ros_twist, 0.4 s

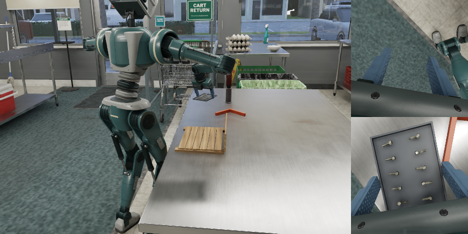R 386 -245 121, 44 4 -90, 10 -100 0, 96. L 373 336 191, 0 0 -100, -50 -86 0, 56. Base. Camera -1253 -1297 631, 75 59 -32, 61 -79 -2

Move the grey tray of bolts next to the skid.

right_twist: {linear: {x: 0.000, y: 0.000, z: 0.091}, angular: {x: 0.00, y: 0.00, z: 0.00}}
right_gripper: {position: 0.086}
left_twist: {linear: {x: 0.000, y: -0.001, z: 0.089}, angular: {x: 0.00, y: 0.00, z: 0.00}}
left_gripper: {position: 0.056}
cmd_vel: {linear: {x: 0.000, y: 0.000}, angular: {z: 0.000}}
